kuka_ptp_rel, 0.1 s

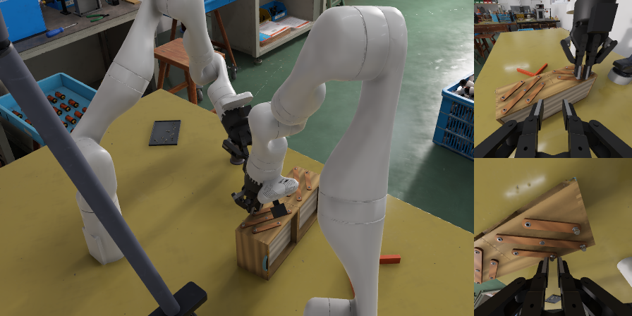R joints 36 20 -22 119 9 24 6, 300 41 159, 12 30 -94, -94 34 -1, 13. L joints 3 45 18 105 -59 90 -21, 419 136 179, -30 -84 -45, -94 34 0, 30. Camera -348 -544 945, 57 56 -60, 68 -73 -4

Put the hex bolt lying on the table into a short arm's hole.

R: PTP_REL {A1 -0.08, A2 -0.10, A3 -0.09, A4 -0.08, A5 -0.09, A6 0.19, A7 0.07}
